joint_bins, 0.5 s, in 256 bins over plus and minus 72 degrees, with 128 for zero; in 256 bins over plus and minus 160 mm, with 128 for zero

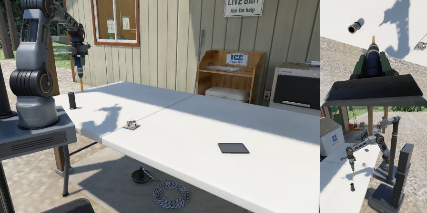R joints -54 18 92 1 70 3, 332 370 302, -1 0 -100, 77 -64 0, 33. Torso joints 480. Base. Camera 25 -971 475, 52 79 -32, 84 -55 0

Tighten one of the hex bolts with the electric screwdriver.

153 116 147 128 121 130 1 128 128 128 128
